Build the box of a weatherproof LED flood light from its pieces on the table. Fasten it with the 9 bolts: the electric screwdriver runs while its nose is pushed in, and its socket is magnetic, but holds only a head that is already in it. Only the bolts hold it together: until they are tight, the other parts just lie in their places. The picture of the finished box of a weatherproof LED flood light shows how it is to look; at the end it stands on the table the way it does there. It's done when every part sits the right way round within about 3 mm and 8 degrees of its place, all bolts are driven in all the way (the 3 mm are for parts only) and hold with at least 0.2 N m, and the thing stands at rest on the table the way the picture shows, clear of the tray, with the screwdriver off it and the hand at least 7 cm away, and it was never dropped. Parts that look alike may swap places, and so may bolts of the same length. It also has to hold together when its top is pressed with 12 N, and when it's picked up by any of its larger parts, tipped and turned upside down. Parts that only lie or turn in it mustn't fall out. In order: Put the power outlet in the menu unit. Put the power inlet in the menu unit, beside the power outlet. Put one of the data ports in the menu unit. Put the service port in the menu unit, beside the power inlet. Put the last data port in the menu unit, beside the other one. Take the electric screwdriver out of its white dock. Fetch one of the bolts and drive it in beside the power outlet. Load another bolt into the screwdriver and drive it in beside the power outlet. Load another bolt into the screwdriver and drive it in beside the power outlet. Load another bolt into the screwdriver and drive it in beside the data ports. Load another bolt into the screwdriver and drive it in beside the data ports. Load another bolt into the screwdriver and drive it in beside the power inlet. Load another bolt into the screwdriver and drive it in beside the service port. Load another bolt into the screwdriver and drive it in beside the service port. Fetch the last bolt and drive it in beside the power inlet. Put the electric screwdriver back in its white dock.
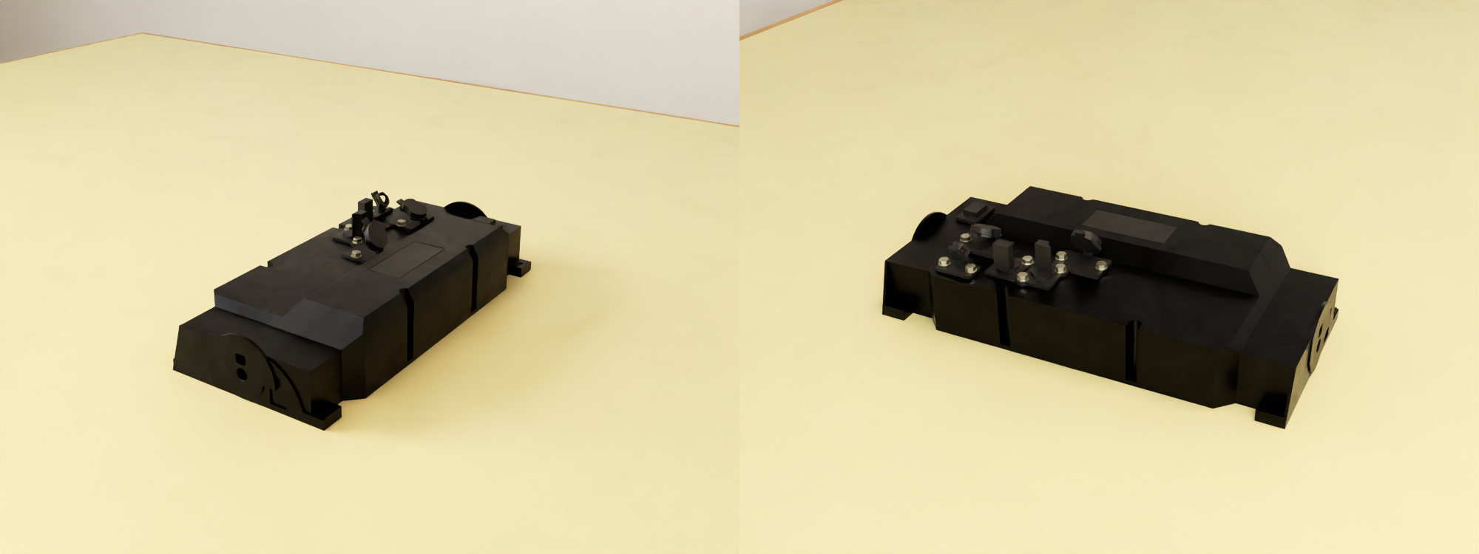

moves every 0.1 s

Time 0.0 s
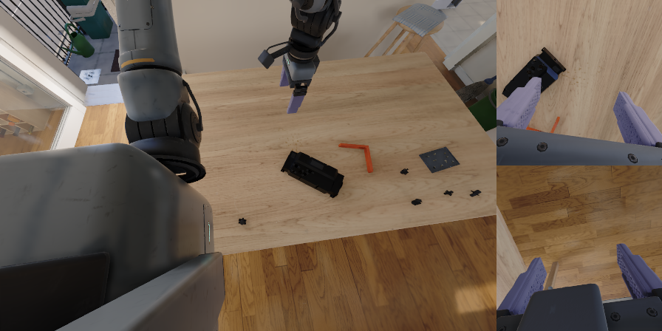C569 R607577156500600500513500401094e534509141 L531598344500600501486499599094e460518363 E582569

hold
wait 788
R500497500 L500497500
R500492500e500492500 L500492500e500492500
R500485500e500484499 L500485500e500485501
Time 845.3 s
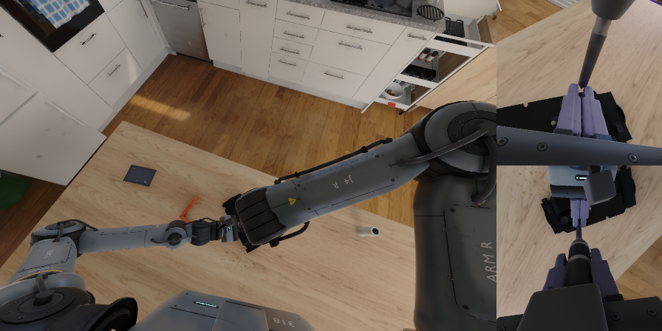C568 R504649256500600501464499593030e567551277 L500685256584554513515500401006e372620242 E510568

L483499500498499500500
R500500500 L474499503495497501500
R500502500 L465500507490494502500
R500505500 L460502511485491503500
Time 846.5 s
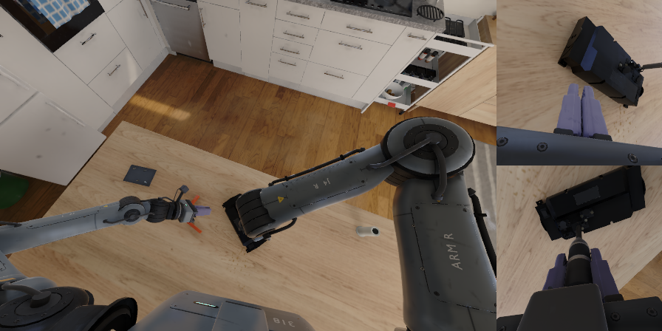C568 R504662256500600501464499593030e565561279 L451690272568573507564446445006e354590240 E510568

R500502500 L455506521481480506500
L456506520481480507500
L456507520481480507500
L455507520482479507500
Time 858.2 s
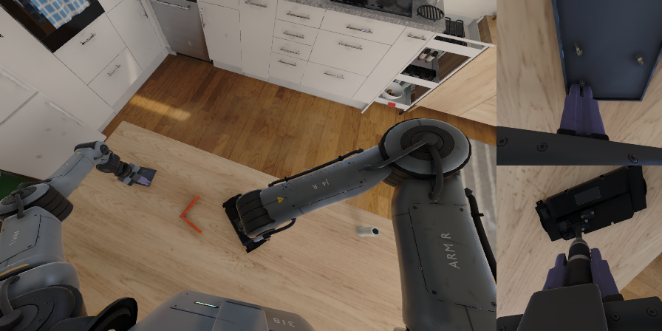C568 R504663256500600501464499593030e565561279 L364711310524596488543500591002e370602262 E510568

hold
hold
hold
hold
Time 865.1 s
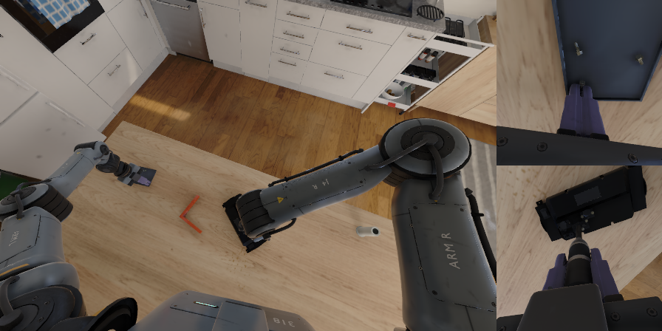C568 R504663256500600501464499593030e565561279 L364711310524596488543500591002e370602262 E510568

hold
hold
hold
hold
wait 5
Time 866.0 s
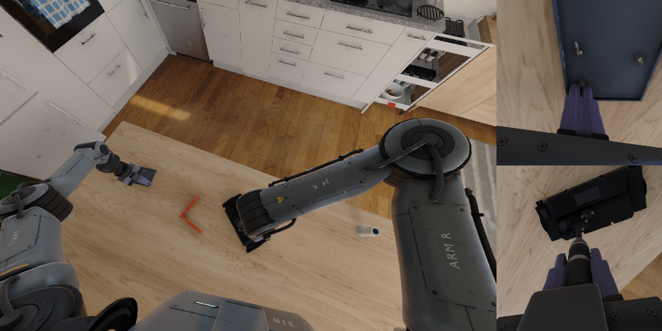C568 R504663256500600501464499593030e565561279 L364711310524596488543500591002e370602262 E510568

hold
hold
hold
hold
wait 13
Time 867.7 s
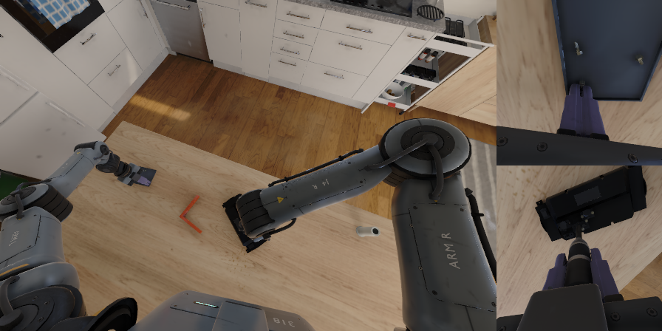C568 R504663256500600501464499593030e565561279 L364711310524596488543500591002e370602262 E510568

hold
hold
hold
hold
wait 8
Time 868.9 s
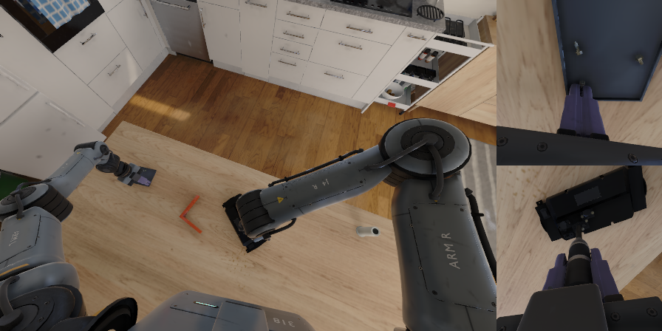C568 R504663256500600501464499593030e565561279 L364711310524596488543500591002e370602262 E510568

hold
hold
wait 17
L500501499
L500498499
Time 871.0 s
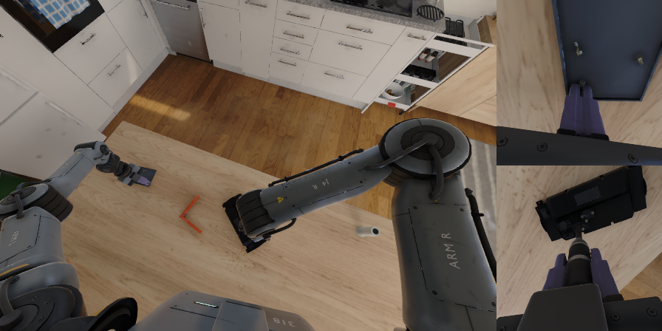C568 R504663256500600501464499593030e565561279 L364711310524596488543500590002e370602262 E510568

L501492499
L503486499500501499500
L510483497502506497500
L519483493504512496500
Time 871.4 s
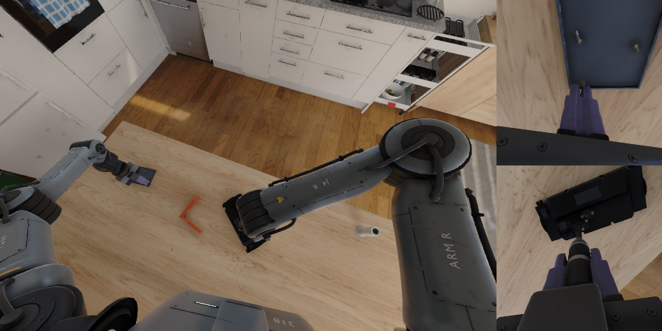C568 R504663256500600501464499593030e565561279 L366705309525596488546499589002e366598258 E510568

L530487489506518493500
L539492486508524491500
L546494484510527490500
L548494483512528489500
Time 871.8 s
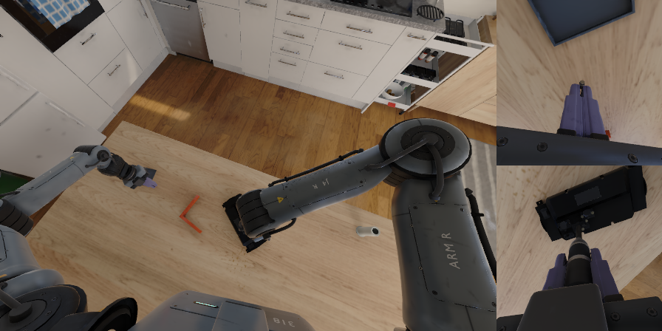C568 R504663256500600501464499593030e565561279 L383701303532594490572482567002e359592250 E510568

L548495482513528489500
L548496481514528489500
L549497481514528490500
L549497483515527490500
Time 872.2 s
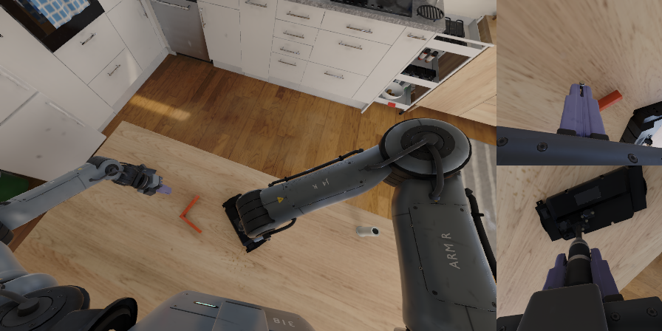C568 R504663256500600501464499593030e565561279 L404699295543590493588460526002e356589246 E510568

L550497484516527490500
L550496484517526491500e500500499
L550497482518525491500
L549497482519525491500
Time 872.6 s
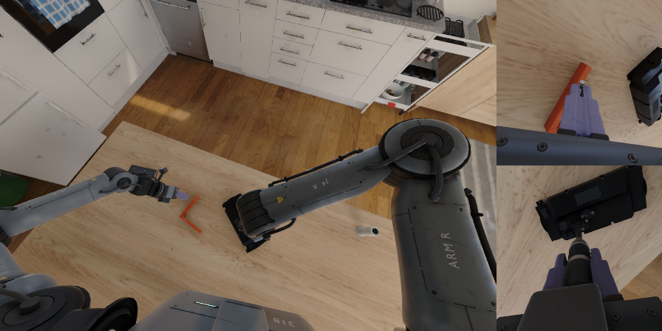C568 R504663256500600501464499593030e565561279 L426698288553585496582447478002e356590245 E510568

L549498481519525492500
L548496482520525492500
L548496483521524492500
L547497482521523492500
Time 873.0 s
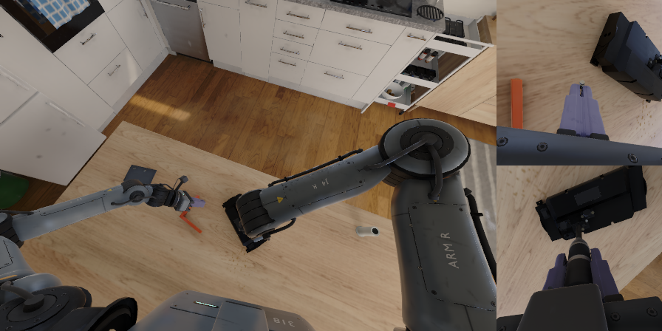C568 R504663256500600501464499593030e565561279 L447697279562579499559452435002e357595245 E510568

L548497482522523492500
L549496482523522493500
L548496483524521493500
L547497485523520494500
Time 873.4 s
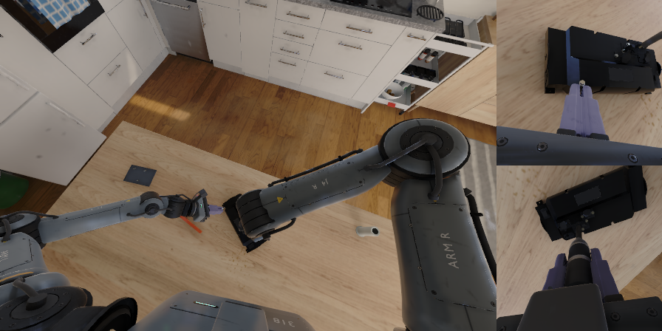C568 R504663256500600501464499593030e565561279 L468696272571571502527476407002e362604245 E510568

L542500486520517495500e515522506
L536504488516513496500
L525507492510508497500
L516509496504504499500
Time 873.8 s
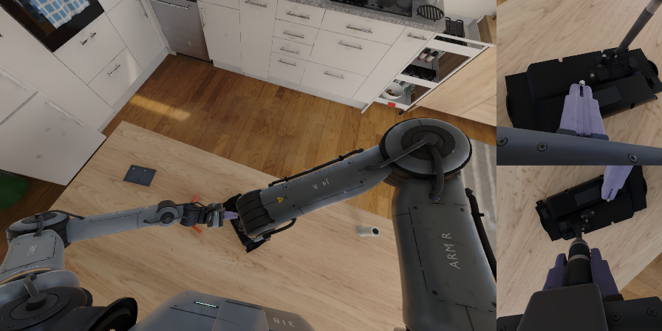C568 R503664256500600501464499593030e565562279 L484698267575566503506498400002e368615248 E510568

L507508499
L502505500
hold
hold
hold
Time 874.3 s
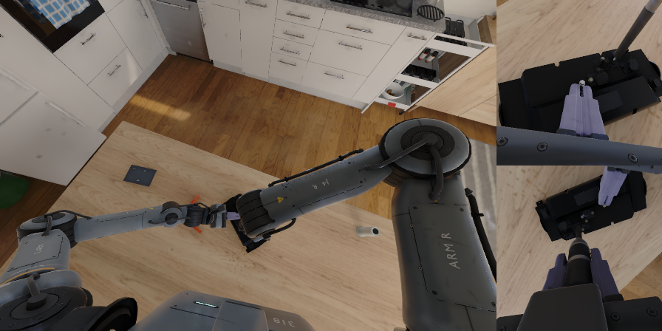C568 R504663256500600501464499593030e565561279 L486698266576565504505499400002e370615247 E510568

hold
hold
hold
hold
hold
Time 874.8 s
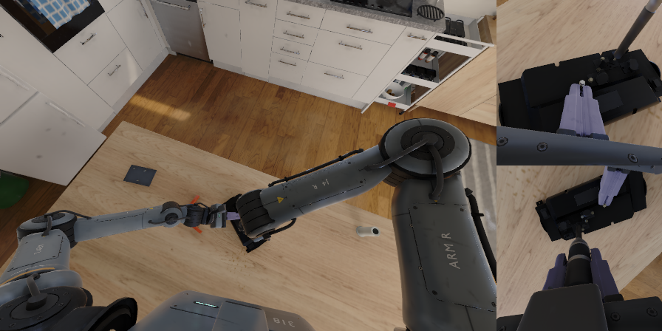C568 R504663256500600501464499593030e565561279 L486698266576565504505499400002e370615247 E510568

hold
hold
hold
hold
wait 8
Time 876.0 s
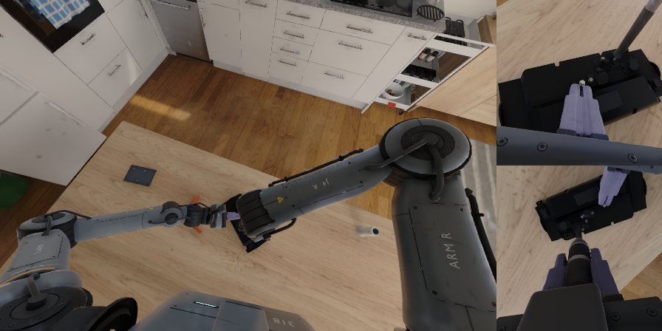C568 R504663256500600501464499593030e565561279 L486698266576565504505499400002e370615247 E510568

hold
hold
hold
hold
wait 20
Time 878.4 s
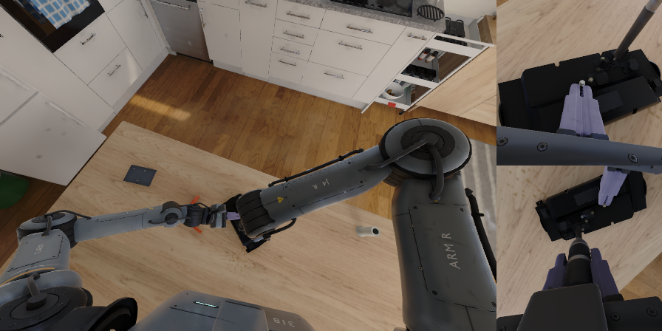C568 R504663256500600501464499593030e565561279 L486698266576565504505499400002e370615247 E510568

hold
hold
hold
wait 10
R500502500
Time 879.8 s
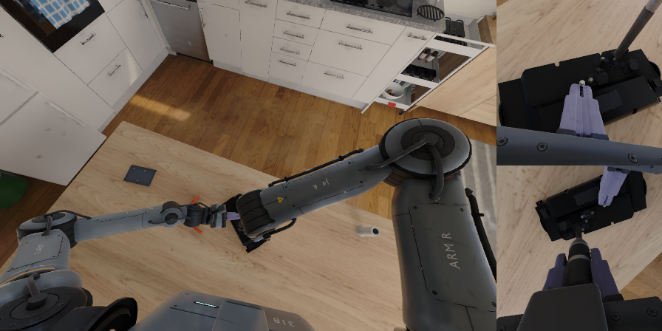C568 R504663256500600501464499593030e565561279 L486698266576565504505499400002e370615247 E510568

R501508499
R501512498
R501509499
hold
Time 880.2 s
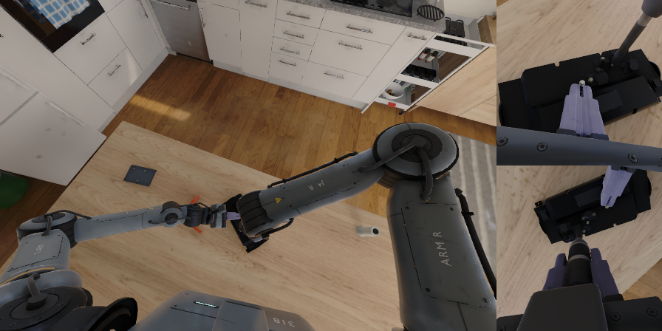C568 R503668256500600501464499593030e564566279 L486699267576565503505499400002e370616248 E510568

hold
hold
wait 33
R500500500
R500502500
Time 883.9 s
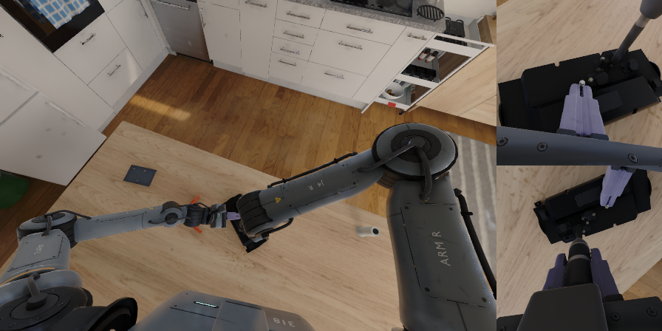C568 R504667255500600501464499593030e565564279 L486698266576565504505499400002e370615247 E510568

R500503500
R500502500
hold
hold
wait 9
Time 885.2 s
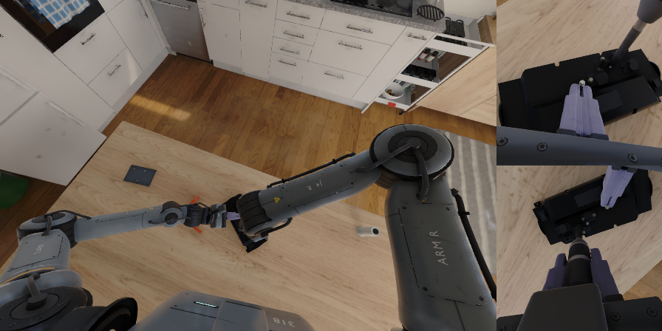C568 R503670256500600501464499593030e564567279 L486699267576565503505499400002e370616248 E510568

R501500500
R501501500
R501502501500500501500
R501501501
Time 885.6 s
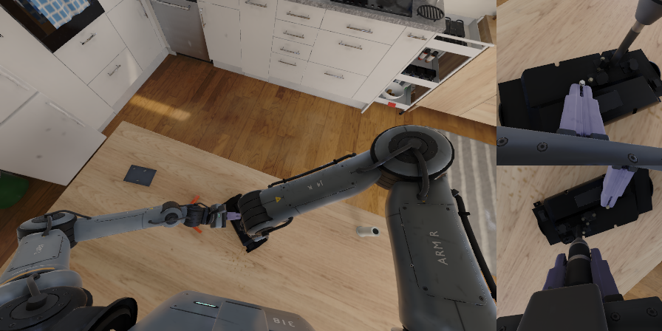C568 R503670256499600500464499593030e565567279 L486699267576565503505499400002e370616248 E510568

hold
hold
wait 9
R500500500
R500502500
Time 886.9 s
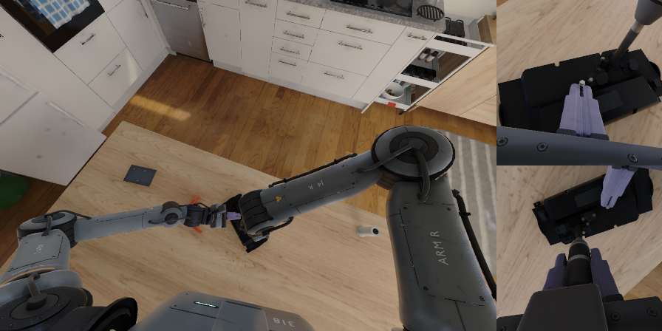C568 R503670256499600500464500593030e565567279 L486699267576565503505499400002e370616248 E510568

R501503500
R501503500
R501504500
hold
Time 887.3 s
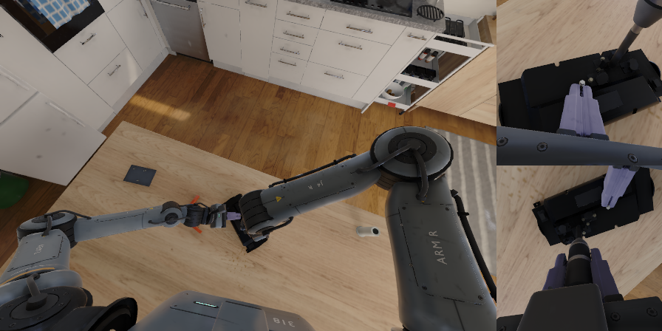C568 R504670256499600500464500593030e566567279 L486698266576565504505499400002e370615247 E510568

R500503500
R500504500
hold
R501504500
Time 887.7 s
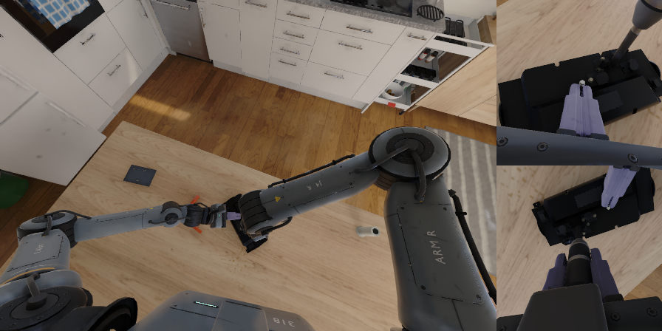C568 R504670256499600500464500593030e565567279 L486698266576565504505499400002e370615247 E510568

hold
hold
hold
hold
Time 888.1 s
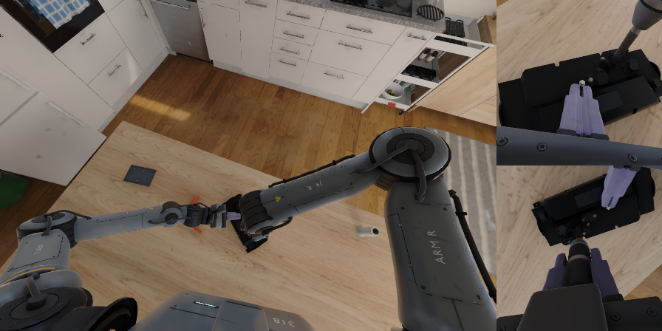C568 R504670256499600500464500593030e565567279 L486698266576565504505499400002e370615247 E510568

hold
R500504500e512529496
hold
hold
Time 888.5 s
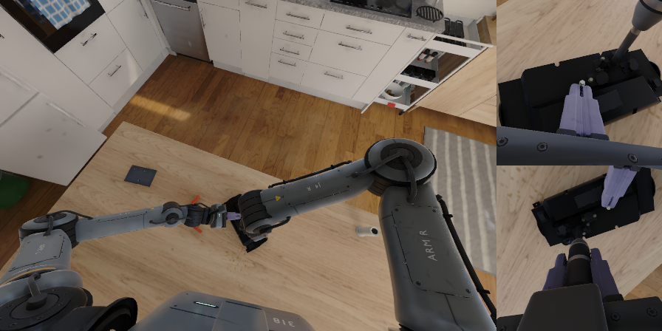C568 R504672255499600500464499593030e568575278 L486699266576565504505499400002e371616247 E510568

R501504501
hold
R500505500
hold
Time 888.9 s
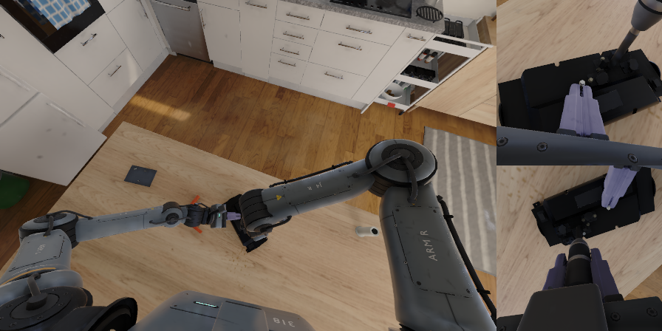C568 R504672256499600500464500593030e568575278 L486699266576565503505499400002e371616247 E510568

hold
R501505500
hold
hold
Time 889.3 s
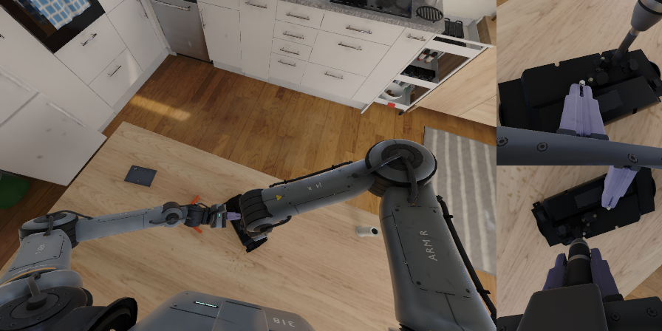C568 R504672256499600500464500593030e568575278 L486699266576565503505499400002e371616247 E510568

hold
hold
hold
hold
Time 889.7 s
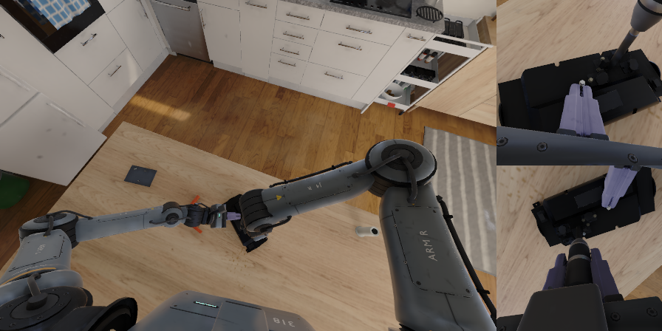C568 R504672256499600500464500593030e568575278 L486699266576565503505499400002e371616247 E510568

R500505500
hold
hold
hold
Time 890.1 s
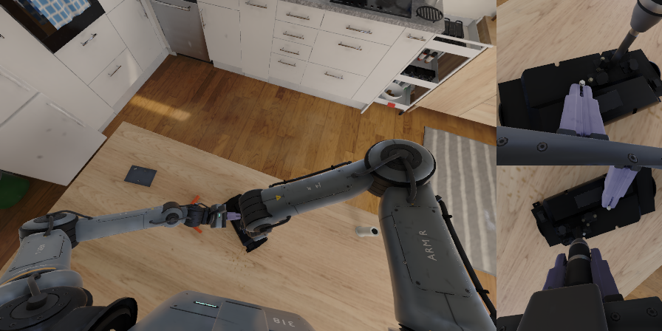C568 R504672256499600500464500593030e568576278 L486699266576565503505499400002e371616247 E510568

hold
R501505500
hold
hold
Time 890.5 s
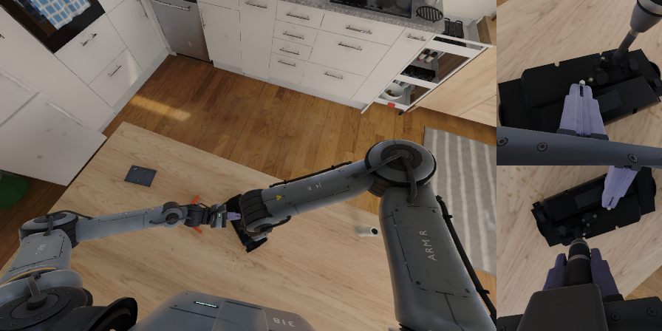C568 R504673256499600500464500593030e568576278 L486699266576565503505499400002e371616247 E510568

hold
hold
hold
hold
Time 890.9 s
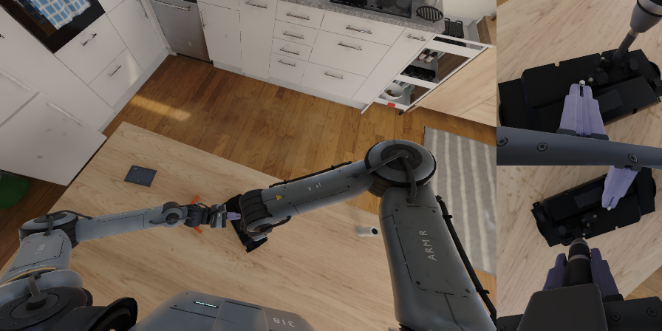C568 R504673256499600500464500593030e568576278 L486699266576565503505499400002e371616247 E510568

hold
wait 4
R501504500e498499500
R501502500e497493501
R501498501e496489502
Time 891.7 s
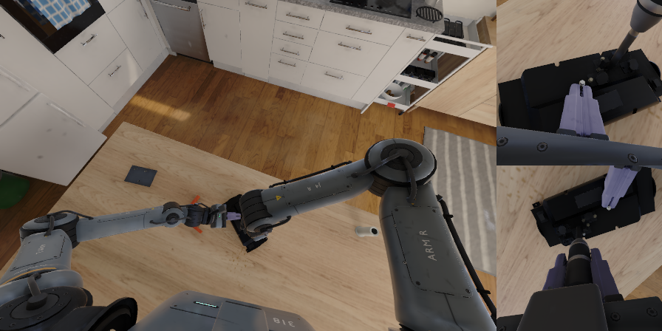C568 R504673256499600500464500593030e568574278 L486700266576565503505499400002e371616247 E510568

R501494501e497487502
R501487500
R501480500
R501482500
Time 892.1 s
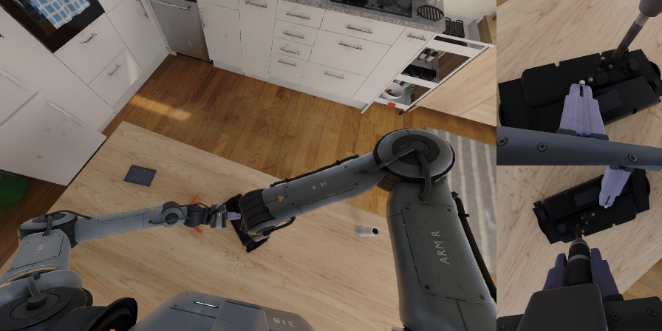C568 R504666256499600501464499593030e568567278 L486699266576565504505499400002e370615247 E510568

R500487500
R500493500
hold
hold
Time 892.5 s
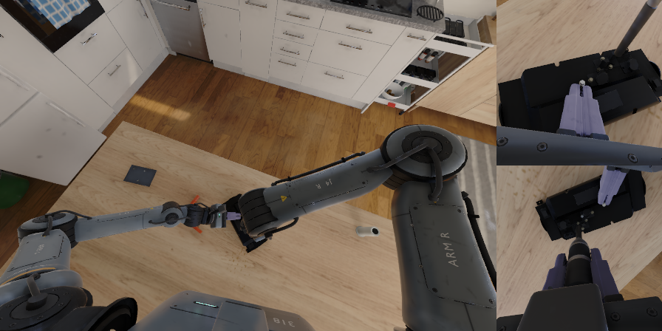C568 R504663256499600501464499593030e568565278 L486699266576565504505499400002e370615247 E510568

hold
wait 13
R500499500499500500500
hold
hold
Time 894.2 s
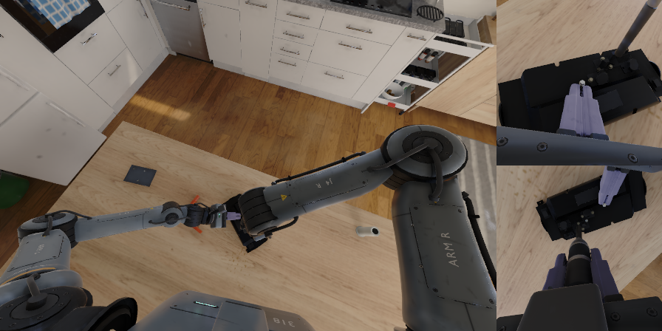C568 R504663256499600500464500593030e568565278 L486699266576565504505499400002e370615247 E510568

hold
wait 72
R501496498500502500500e497491501 L500504499
R501491496500505500500e495484500 L500501499e501499499
R501484494500509500500e495478500 L500496499500500500500
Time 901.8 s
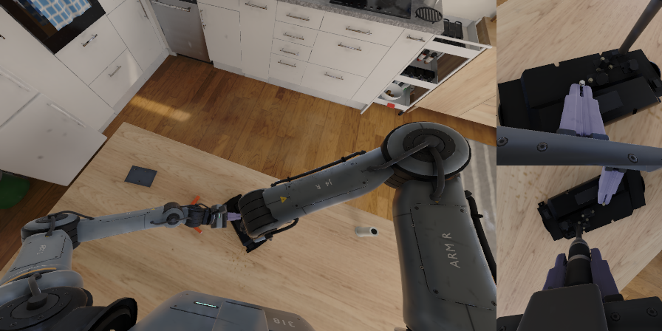C568 R504662255499600500469500595030e567563278 L486700266576565504505499400002e371616247 E510568

R503479491500512499500 L500489498e494497500
R503476492500513499500e500481498 L504482496500500498500
R503480491500512499500 L507480490500500497500
R501483494500509500500e499483498 L512481484500500494500
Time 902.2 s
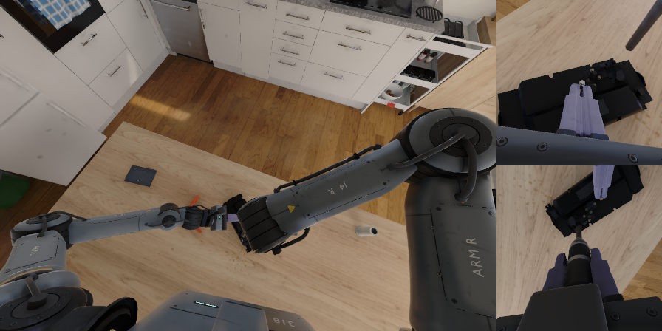C568 R505653251500600500485500599030e567555278 L488693264577563504505500400002e369614247 E510568

R500490496500506500500 L517489478500500491500
R500494497500503500500e498491498 L522497475500499490500
L523506476500499491500
L522511481501500492500
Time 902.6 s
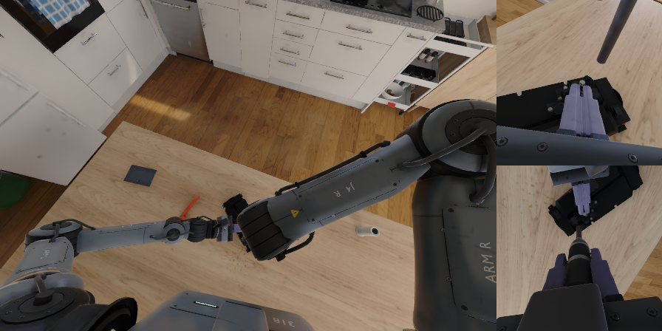C568 R505649250500600500491500600030e566550277 L498691253586551504506499400002e371619242 E510568

L519511487501500494500
L514508494
L508505498
L503502500
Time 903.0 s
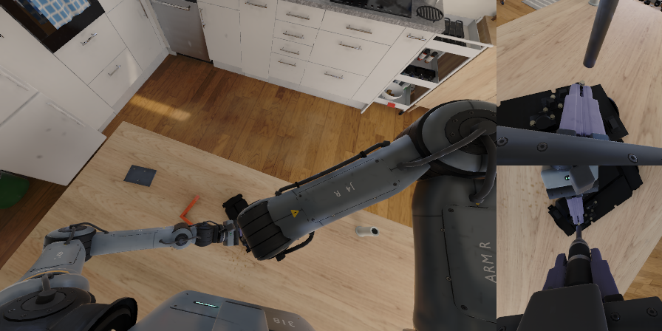C568 R505649250500600500491500600030e566550277 L503694250588548505506499400002e376625240 E510568

hold
L500500500
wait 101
L500499500
L500492500499501499500
L500481500
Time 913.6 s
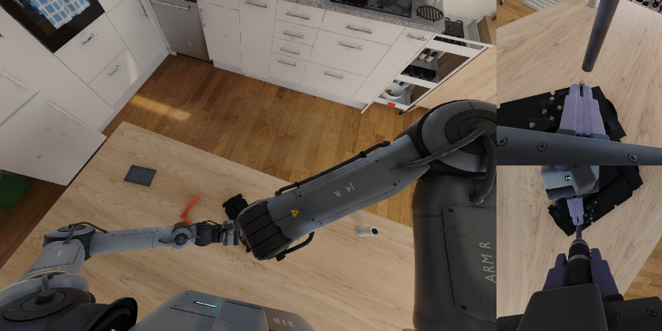C568 R505649250500600500491500600030e566550277 L503692250588547504505498400002e376625241 E510568

L499477500499501499500e493488507
L499484499499501499500
L500493500
hold
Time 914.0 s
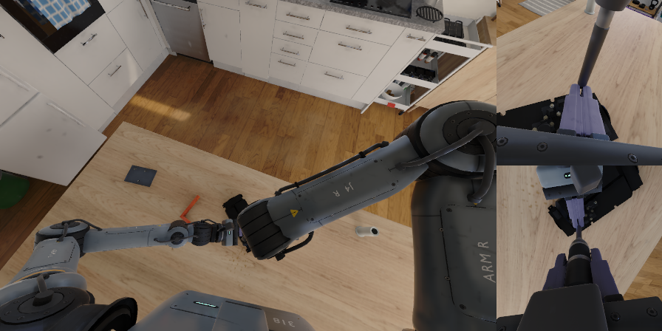C568 R505650250500600500491500600030e566551277 L503687250588547502504497400002e374622242 E510568

hold
R500500501
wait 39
L500500500500500500514
L500500500500500500508
